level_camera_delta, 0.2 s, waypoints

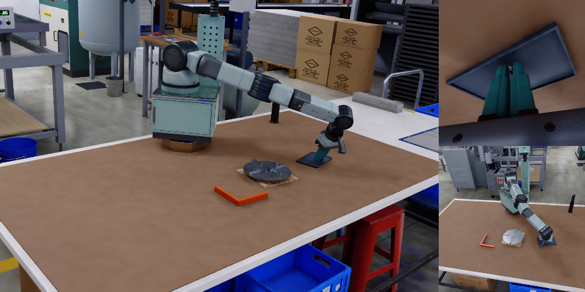R 458 717 1878, -22 91 36, -85 0 -52, 6. Camera 739, 2 35 94, 100 -7 0

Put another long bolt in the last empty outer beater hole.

R497488498500501500494
